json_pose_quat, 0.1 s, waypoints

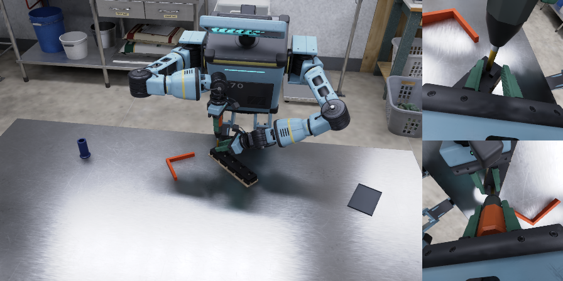R 337 -90 167, 0 0 -100, 97 -25 0, 33. L 333 -81 53, -22 -84 -50, -97 25 0, 33. Base. Camera 1673 74 1133, -78 -11 -61, -14 99 0
{"right": {"position": [0.337, -0.090, 0.167], "rotation": [0.001, -0.791, -0.612, -0.002], "gripper": 0.033}, "left": {"position": [0.333, -0.081, 0.053], "rotation": [0.397, 0.529, -0.685, 0.305], "gripper": 0.033}, "base": [0.000, 0.000, 0.000]}

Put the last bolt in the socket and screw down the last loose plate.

{"right": {"position": [0.335, -0.088, 0.166], "rotation": [-0.002, -0.788, -0.616, -0.002], "gripper": 0.000}, "base": [0.000, 0.001, 0.000]}
